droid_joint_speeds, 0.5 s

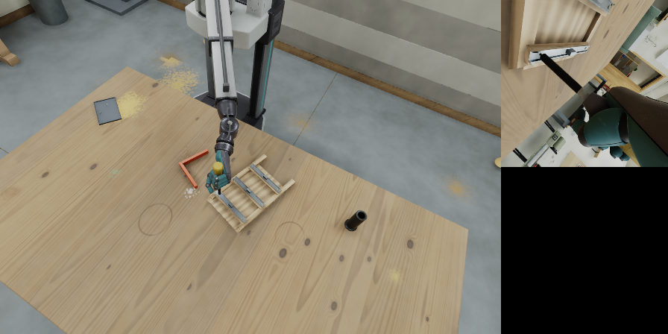R joints -38 74 222 -92 -18 1, 801 455 144, 95 -30 -13, 26 94 -23, 0, tips 36 64 102, 19 32 73, 5 29 74, -8 26 68, -20 28 67. Torso joints 660. Base. Camera 1118 742 943, -50 -21 -84, -49 87 7

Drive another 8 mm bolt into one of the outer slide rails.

[0.00, 0.00, 0.000, 0.00, 0.00, 0.00, 1.00, 0.000, 0.000, 0.000, 0.000, 0.000, 0.000, 0.000, 0.000, 0.000, 0.002, -0.002, 0.000, 0.000, 0.000, 0.000, 0.000, 0.000, 0.000, 0.000]
